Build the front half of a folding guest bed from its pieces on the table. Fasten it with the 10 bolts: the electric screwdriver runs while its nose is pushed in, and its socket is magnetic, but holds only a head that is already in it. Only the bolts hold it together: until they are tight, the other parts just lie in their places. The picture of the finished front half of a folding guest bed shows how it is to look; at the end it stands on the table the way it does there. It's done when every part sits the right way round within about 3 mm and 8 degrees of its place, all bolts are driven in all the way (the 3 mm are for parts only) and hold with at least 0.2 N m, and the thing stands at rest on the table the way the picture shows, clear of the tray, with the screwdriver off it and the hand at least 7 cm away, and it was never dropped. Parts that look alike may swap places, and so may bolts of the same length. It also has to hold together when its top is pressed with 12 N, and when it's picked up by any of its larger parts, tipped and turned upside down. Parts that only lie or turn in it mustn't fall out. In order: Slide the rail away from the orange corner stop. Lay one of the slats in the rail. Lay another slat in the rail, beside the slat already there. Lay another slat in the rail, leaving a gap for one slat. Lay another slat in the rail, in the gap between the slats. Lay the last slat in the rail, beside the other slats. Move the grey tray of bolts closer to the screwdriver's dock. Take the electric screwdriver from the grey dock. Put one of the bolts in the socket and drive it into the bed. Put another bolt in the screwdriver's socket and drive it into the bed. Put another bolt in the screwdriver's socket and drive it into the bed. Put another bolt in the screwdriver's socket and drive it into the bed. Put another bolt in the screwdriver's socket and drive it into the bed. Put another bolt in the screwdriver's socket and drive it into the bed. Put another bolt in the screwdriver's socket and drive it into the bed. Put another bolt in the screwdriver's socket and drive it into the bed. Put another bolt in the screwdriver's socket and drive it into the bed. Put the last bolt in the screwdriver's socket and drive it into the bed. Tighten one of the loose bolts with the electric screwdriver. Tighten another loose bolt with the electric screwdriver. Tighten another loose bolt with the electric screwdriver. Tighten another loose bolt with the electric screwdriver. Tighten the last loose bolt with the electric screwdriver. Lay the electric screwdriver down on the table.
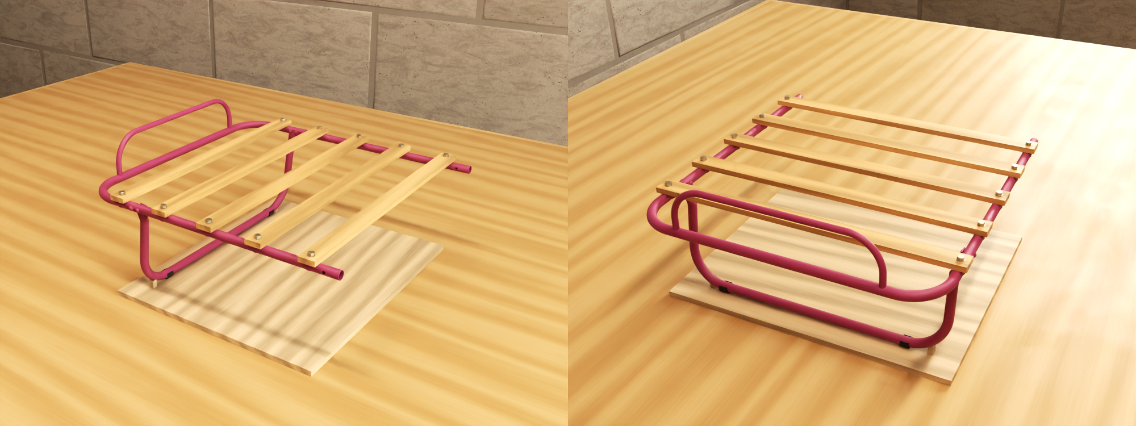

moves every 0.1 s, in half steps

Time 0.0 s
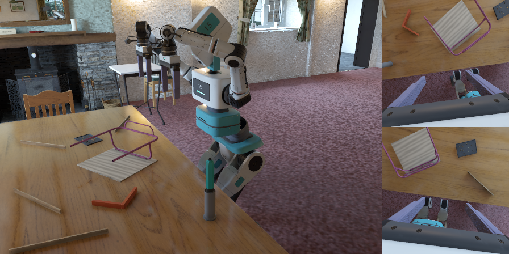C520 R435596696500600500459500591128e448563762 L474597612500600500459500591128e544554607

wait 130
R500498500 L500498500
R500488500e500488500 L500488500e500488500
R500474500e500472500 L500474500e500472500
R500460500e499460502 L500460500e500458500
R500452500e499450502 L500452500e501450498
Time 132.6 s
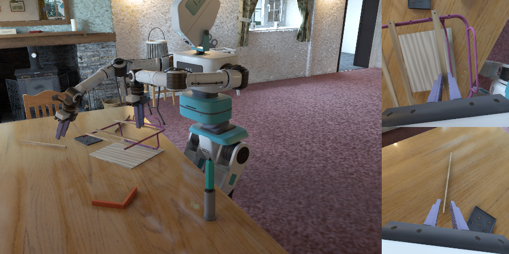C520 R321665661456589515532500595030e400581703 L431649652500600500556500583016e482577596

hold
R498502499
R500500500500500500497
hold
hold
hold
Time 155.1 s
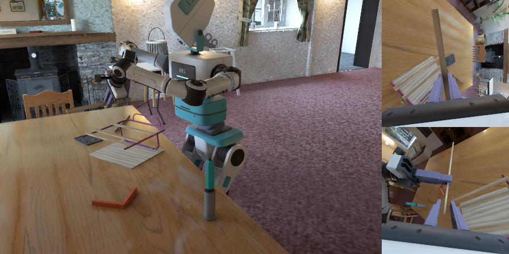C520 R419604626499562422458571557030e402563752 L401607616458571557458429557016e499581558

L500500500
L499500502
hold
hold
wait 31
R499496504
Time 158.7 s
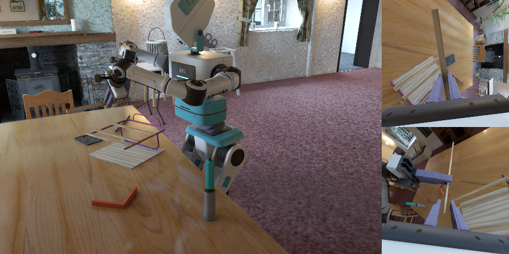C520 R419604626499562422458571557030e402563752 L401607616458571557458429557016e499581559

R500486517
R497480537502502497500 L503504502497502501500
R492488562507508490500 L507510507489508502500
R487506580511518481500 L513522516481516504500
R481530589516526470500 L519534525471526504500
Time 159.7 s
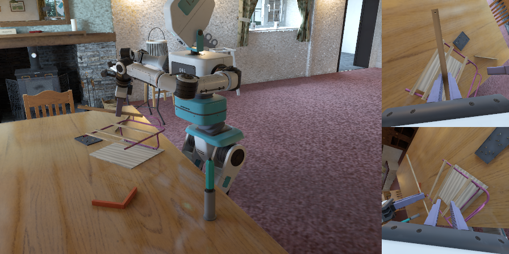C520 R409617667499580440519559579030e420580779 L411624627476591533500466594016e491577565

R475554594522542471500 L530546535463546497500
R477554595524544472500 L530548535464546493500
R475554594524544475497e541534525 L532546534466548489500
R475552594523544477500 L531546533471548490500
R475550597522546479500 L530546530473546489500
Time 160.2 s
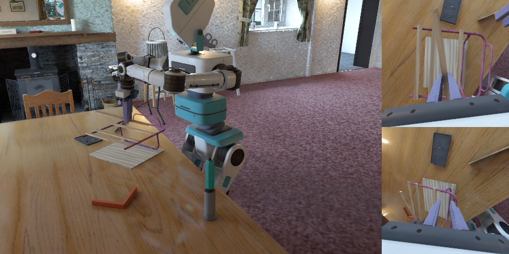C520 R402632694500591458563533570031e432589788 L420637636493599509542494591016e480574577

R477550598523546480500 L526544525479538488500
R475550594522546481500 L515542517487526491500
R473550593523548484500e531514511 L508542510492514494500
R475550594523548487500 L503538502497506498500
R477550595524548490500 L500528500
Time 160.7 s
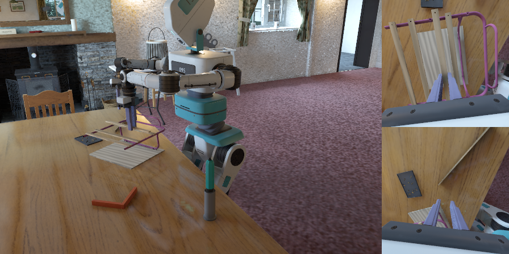C520 R396646720500597477592509538031e443593792 L423648639500600500557500582016e474577585

R478552594523548491500
R473550593522550493500e520504506
R472548595522550496500
R475548587521544497500 L500500500
R480550569516536498500
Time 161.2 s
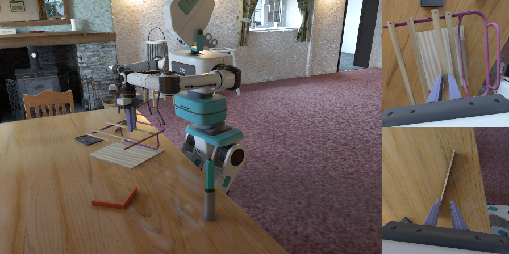C520 R389660745500600496600500495031e449593794 L423649640500600500557500582016e474578585

R484546545512524501500e500502500
R493538522506512502500
R498526506
R502514501
hold
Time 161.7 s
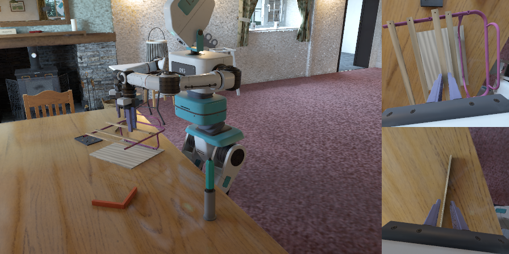C520 R388668750500600500599500486031e449593794 L423649640500600500557500582016e475578585

hold
hold
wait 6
L497502498
L492508490
L488514485
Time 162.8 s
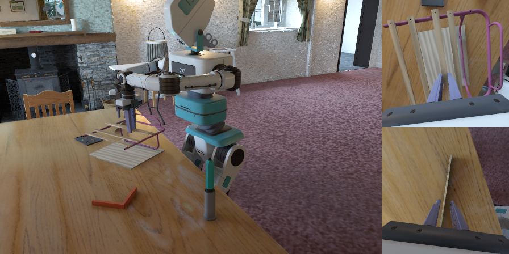C520 R388668750500600500599500486031e449593794 L422650638500600500557500582016e475579585

L487514484
L489514488
L495512494
L498508496
hold
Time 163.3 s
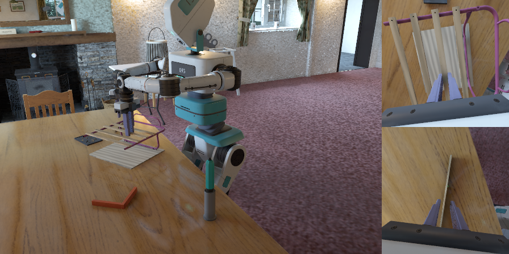C520 R388668750500600500599500486031e449593794 L420653636500600500557500582016e475580584

L500500500
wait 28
L500500500500500500515
R496512499 L500500500500500500513
R494528498501500498497
R497538498501500498507
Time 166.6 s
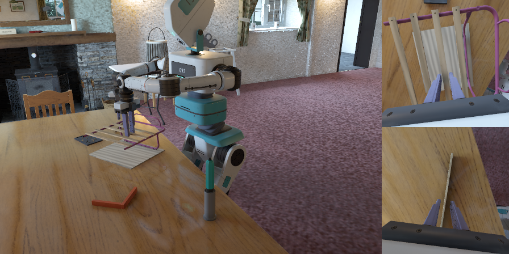C520 R387672749501600500599500486031e447592794 L420653636500600500557500582030e475580584

R497540498500498500490
R498534499499498502497e496504499
R500526500 Le500496500
R500514500
hold
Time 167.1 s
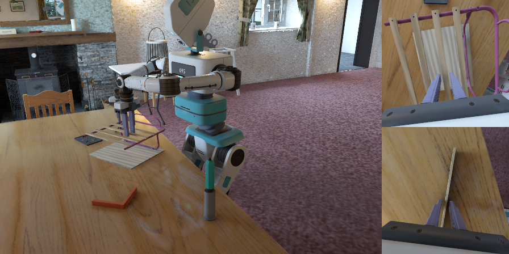C520 R387679749500600500599500487024e445591793 L420653636500600500557500582029e475580585

hold
R500498500500502500476
hold
R500500500500500500500
hold
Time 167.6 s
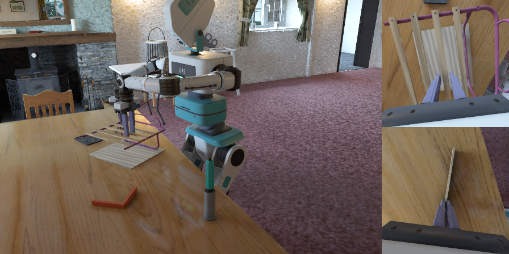C520 R387679749500600500599500487005e445591793 L420653636500600500557500582029e475580585

hold
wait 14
R500486500e504508501 L500486500
R498468499 L501470503500500500504
R501446496 L501450503503492502500
R501428491498502499500 L499436502510482507503
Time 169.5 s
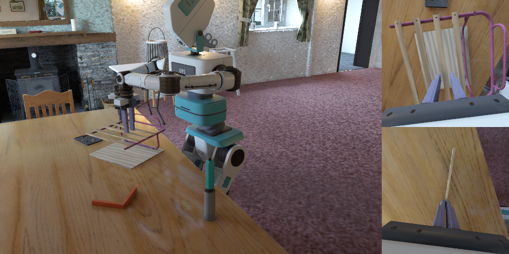C520 R387672749500600500599500487004e447592794 L420647636499600501555499583029e475577584

R505422472496506495500e492504497 L498442499518468510500
R508422450493510493500 L497460501524458511500
R508424435491512492500 L496470499528452512500
R509426429491514489500 L494472498532452510503
R511426427491514489500 L493472500534454506500
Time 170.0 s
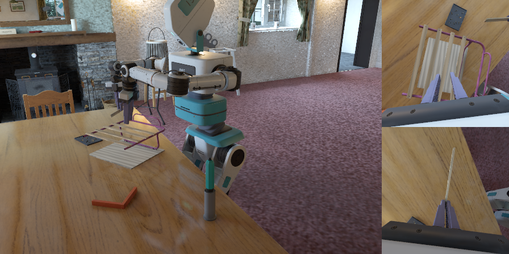C520 R389650735505600493597493477004e440591791 L419635636484597521520482596032e484576571

R512426426488514489500 L494472501535454505506
R514432422488516489500 L496472499537454503500
R513440417487516487500 L497470498538456501500
R513452410488516485500 L497472498540458498500
R515462404487518484500 L497472498541460496503
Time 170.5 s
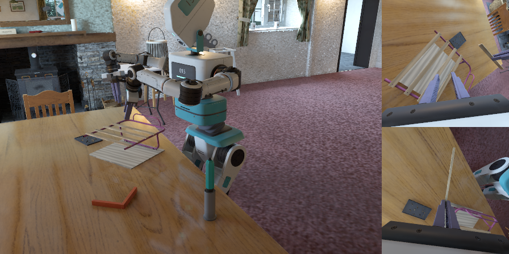C520 R392633713515597481591479464004e426584784 L417627636468584543480449584038e496583560

R516476398487520484500 L498470499539464495500
R516488395487520484500 L497472501535470495500
R513496395485520483500e461472461 L496480499527478496500
R512500397486520481500 L498486499518486498500
R512498397486520481500 L500494500509492497500
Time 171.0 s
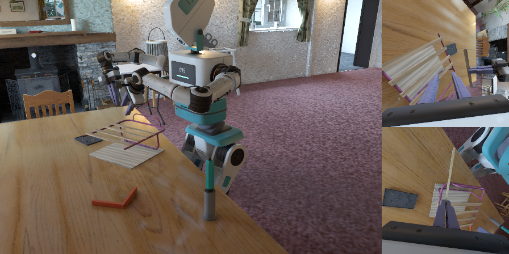C520 R396629684526591467578460452004e413577773 L416620636458571556459430558041e505588555

R513498395486520481500e464480454 L500500500504498498504
R513496395488518482500
R516496395489518481500
R516498395489518478500
R515496396489518478500e471492439 L500500500499500502497
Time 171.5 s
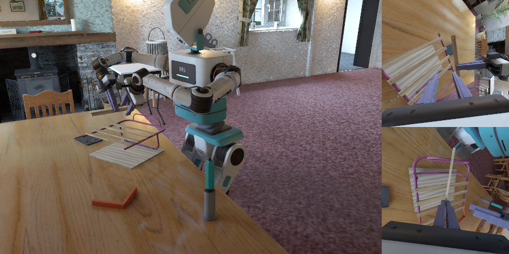C520 R401628655537580453558441445004e402573757 L416620636458571557458429557045e505588555

R513494402491516482500
R510492415491514484500 L500498500500500500500
R508496435492512487500
R505500457494508491500
R502500479
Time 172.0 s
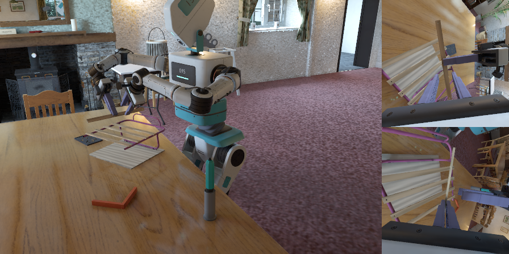C520 R404627634542571443542429443004e397572744 L416620636458571557458429557042e505589555

hold
R500500500500500500500
R499500502
hold
hold
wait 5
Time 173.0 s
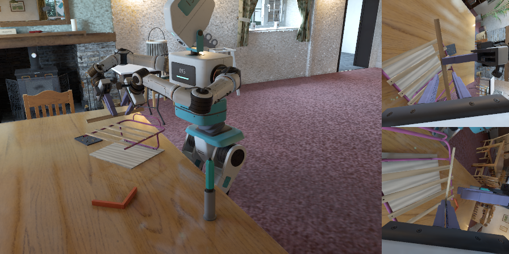C520 R404627633542571443542429443004e397573743 L416620636458571557458429557042e505589555

L499504502
L494514508
L490524515500500500494
L487530520
L484530523500500500488e482506512
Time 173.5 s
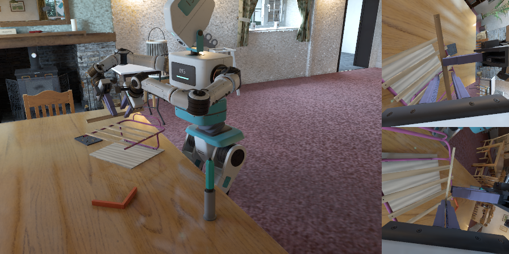C520 R404627633542571443542429443004e397572743 L414625640458571557458429557030e503591557

L487524520
L489518512
L496510507
hold
hold
L500500500500500500470
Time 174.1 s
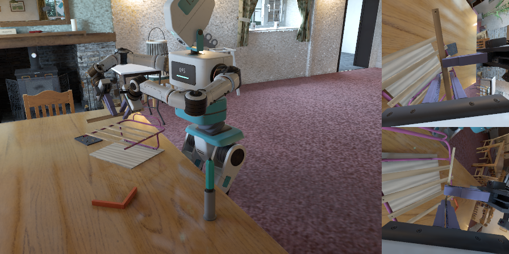C520 R404627633542571443542429443004e397572743 L412629642458571557458429557030e500592558

hold
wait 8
L501500498
hold
hold
hold
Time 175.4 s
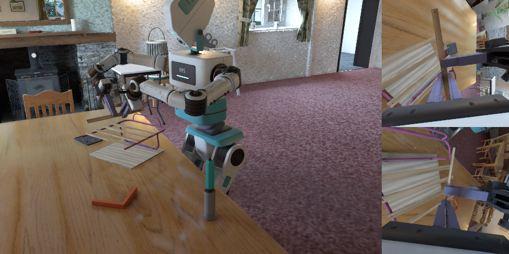C520 R404627633542570443542429443004e397572743 L412628642458570557459429557016e500592558

hold
hold
hold
hold
hold
hold
R499500502500500500525
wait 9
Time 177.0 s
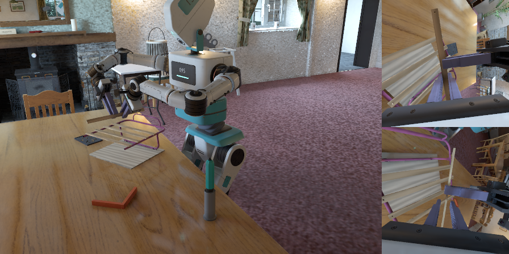C520 R404627633542570443542429443029e397572744 L412628642458571557458429557016e500592558

R499496502
R492486512
R482476524501498503500 L500500500497502501500
R468472541499490512500 L505504503492506502500
R455476552499480523500 L512508508483512503500
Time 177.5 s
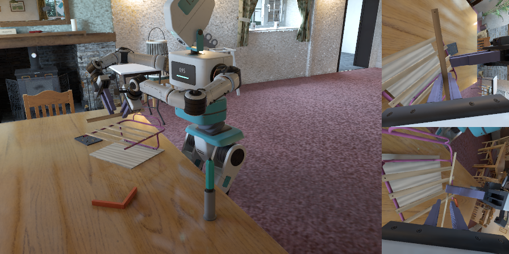C520 R400623639541572444546431445029e398571747 L413629642459572556460431560016e500591559

R447488556499468533500 L518512512472524505500
R446500558500458539500 L523514516465532505500
R445504557501454542500 L526518515462536503500
R445504557504454541500 L528520516460540502500
R444504554505452539500 L528520519458544501500
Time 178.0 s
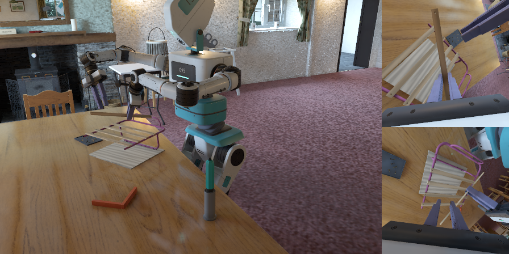C520 R385622655531585458584455470029e399570749 L419633646471586541485453587016e491583564

R444504551506450538505e501486491 L528520519461544500500
R444506554508448534500 L526518518463546497500e457466546
R442510557509448533513e499492494 L526516518466546494500
R442526557510446531500 L528516519467546492500
R442544557511446527535 L531518519468548490500
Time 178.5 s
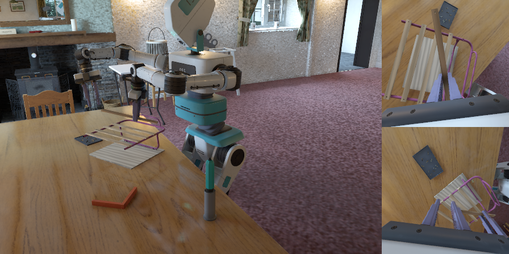C520 R369625670517596477598486515043e399568748 L427639651487598518526486595016e479575578

R445558552512450525500 L528512516472546488500
R450576548513454521526 L523516516476540489500
R455586542512458518500 L517526511484530492500
R461592536512464515529 L513538506490520493500
R464592536511466512500 L507536504
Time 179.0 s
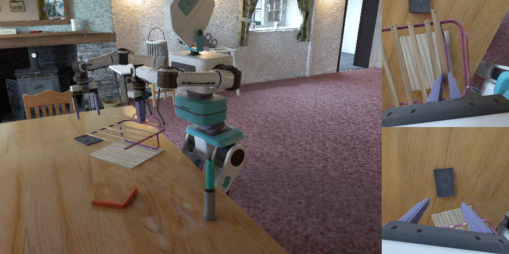C520 R355646682506600493584499554111e398574747 L433645655500600500557500582016e472574590

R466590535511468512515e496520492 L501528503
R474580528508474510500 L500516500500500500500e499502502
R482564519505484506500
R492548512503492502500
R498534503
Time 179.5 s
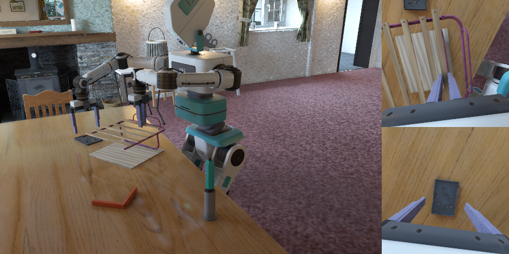C520 R349666689501600500571499571126e397579744 L433649655500600500557500582016e472575591

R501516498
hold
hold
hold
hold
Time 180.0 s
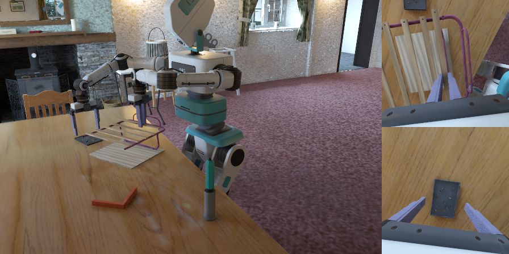C520 R350668689500600500571500571126e397580744 L433649655500600500557500582016e472575591

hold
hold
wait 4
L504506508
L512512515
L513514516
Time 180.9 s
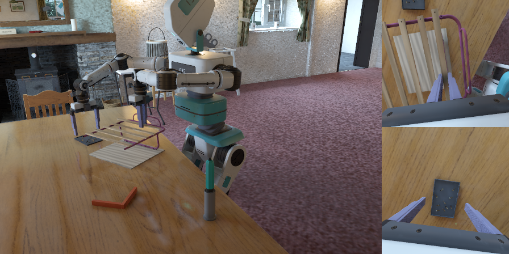C520 R350668689500600500571500571126e397580744 L434651657500600500557500582016e471576591

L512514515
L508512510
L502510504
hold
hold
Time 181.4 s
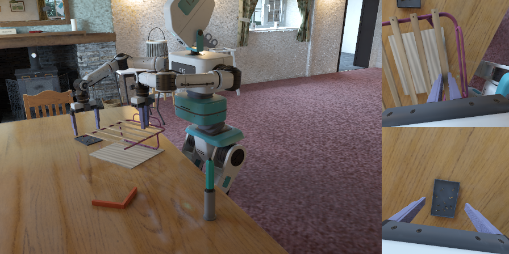C520 R350668689500600500571500571126e397580744 L436653659500600500557500582016e471577592

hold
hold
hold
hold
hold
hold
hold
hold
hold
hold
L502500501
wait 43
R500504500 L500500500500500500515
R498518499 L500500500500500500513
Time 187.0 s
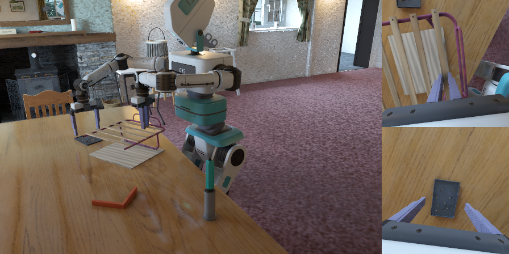C520 R350668689500600500571500571126e397580744 L436653659500600500557500582016e471577592

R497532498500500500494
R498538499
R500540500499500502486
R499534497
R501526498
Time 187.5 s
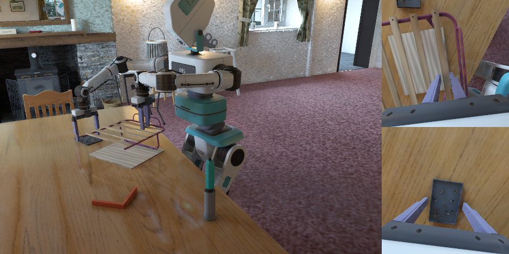C520 R349678689500600500571500571112e396584742 L436653659500600500557500582029e471577592

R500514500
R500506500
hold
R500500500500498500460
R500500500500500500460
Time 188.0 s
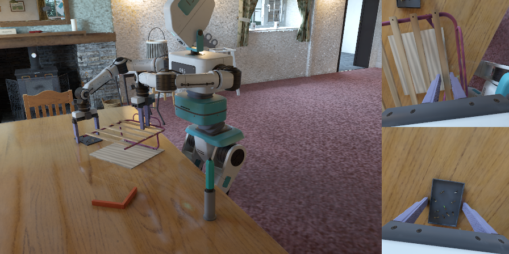C520 R349680689500600500570500571112e396585742 L436653659500600500557500582029e471577592

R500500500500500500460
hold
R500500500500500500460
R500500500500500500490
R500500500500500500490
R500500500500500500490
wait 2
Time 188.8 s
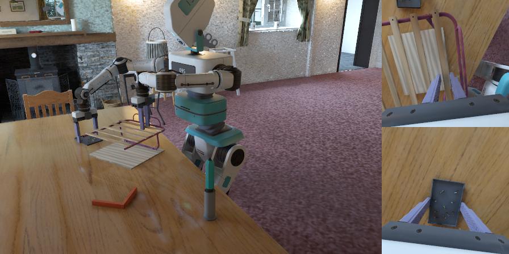C520 R349680689500600500570500571096e396585741 L436653659500600500557500582029e471577592

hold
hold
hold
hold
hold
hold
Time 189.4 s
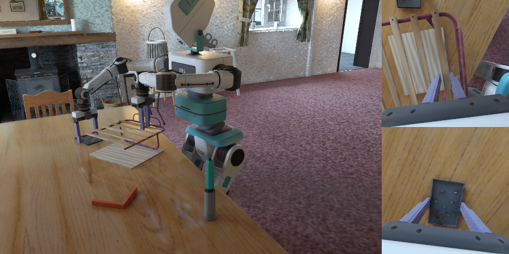C520 R349680689500600500570500571096e396585742 L436653659500600500557500582029e471577592

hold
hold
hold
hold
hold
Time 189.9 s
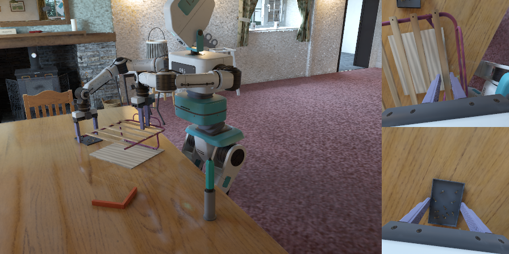C520 R349680689500600500570500571096e396585742 L436653659500600500557500582029e471577592

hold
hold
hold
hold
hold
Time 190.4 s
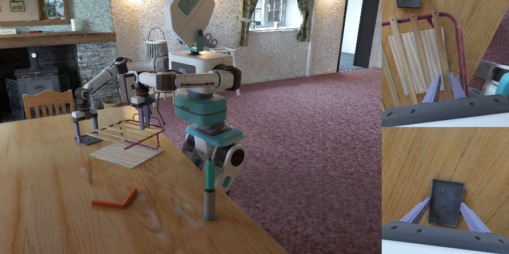C520 R349680689500600500570500571096e396585742 L436653659500600500557500582029e471577592

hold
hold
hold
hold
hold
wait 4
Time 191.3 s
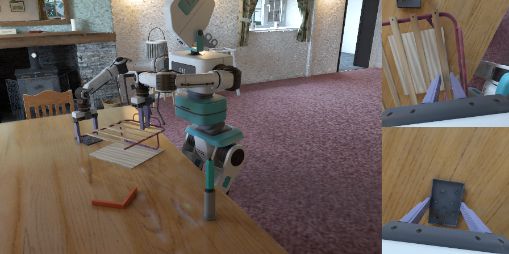C520 R349680689500600500570500571096e396585742 L436653659500600500557500582029e471577592

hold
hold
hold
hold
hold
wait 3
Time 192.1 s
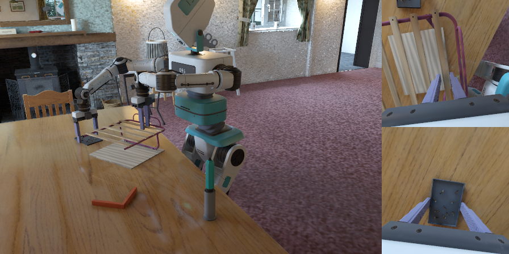C520 R349680689500600500570500571096e396585741 L436653659500600500557500582029e471577592

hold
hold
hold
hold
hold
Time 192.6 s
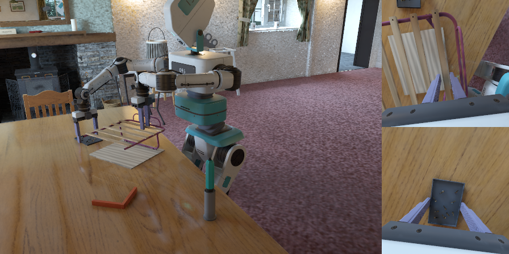C520 R349680689500600500570500571096e396585741 L436653659500600500557500582029e471577592

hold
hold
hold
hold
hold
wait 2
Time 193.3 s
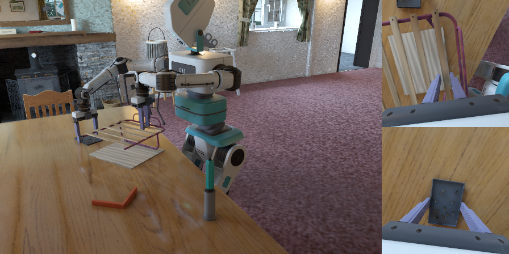C520 R349680689500600500570500571096e396585742 L436653659500600500557500582029e471577592

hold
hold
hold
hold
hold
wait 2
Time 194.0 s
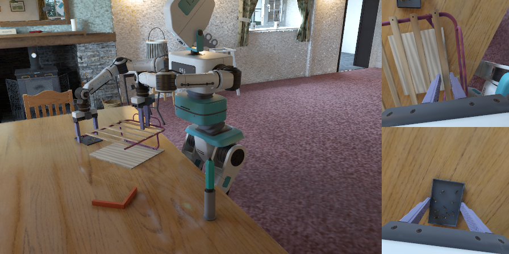C520 R349680689500600500570500571096e396585741 L436653659500600500557500582029e471577592

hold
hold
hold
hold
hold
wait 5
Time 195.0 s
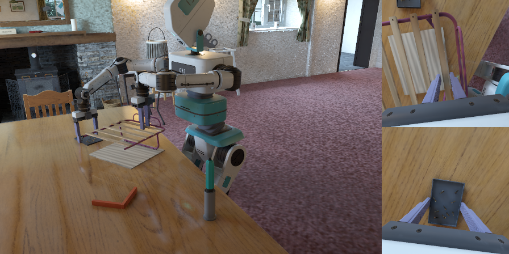C520 R349680689500600500570500571096e396585741 L436653659500600500557500582029e471577592

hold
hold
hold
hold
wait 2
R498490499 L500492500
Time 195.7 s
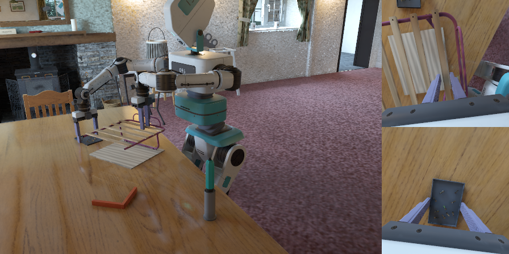C520 R349680689500600500570500571096e396585741 L436653659500600500557500582029e471577592

R498472499 L500474500
R499446497 L502456489498496499500
R501414496 L506446470497486498500
R499400497 L511454445495474494500
R498396499 L514478415490462490500
